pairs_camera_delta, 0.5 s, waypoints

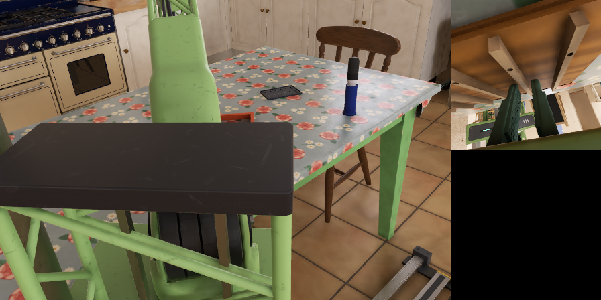R -44 23 1206, 35 91 -21, 90 -27 33, 18. Base. Camera 633, -7 -86 -50

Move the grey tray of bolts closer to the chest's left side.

position x=+6 y=-37 z=-5 rotation rx=+0.5 ry=-2.7 rz=+0.0 grip=+40 | base forward=+0 left=+0 turn_left=+0.0
